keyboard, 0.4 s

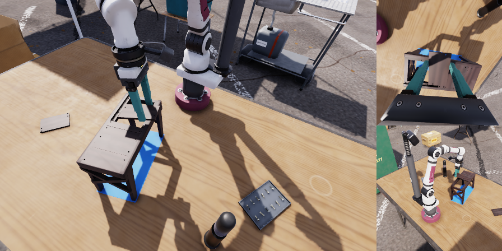R -93 371 371, 12 99 -8, -15 -6 -99, 54. Camera 619, 5 76 65, 100 -7 0

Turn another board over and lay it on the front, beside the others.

> a28 f29 w18 i3 e5 j5 x7
